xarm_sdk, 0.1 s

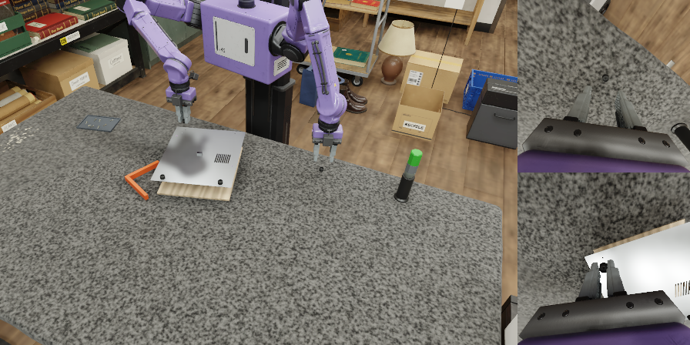R 417 -6 120, 0 0 -100, -36 93 0, 15. L 247 489 73, 0 0 -100, -55 84 0, 44. Base. Camera 1252 941 919, -62 -45 -65, -60 80 1
right.set_servo_cartesian([417.3, -6.0, 120.1, -179.9, 0.2, -159.2])
right.set_gripper_position(139)
left.set_servo_cartesian([247.0, 489.3, 72.9, -179.9, -0.1, -146.6])
left.set_gripper_position(400)
base.move(0.0, 0.0, 0.0)

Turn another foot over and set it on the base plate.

right.set_servo_cartesian([416.6, -6.5, 115.0, -180.1, 0.3, -159.2])
right.set_gripper_position(88)
left.set_servo_cartesian([247.0, 489.1, 71.0, -180.0, 0.2, -146.8])
base.move(-0.1, 0.0, 0.0)
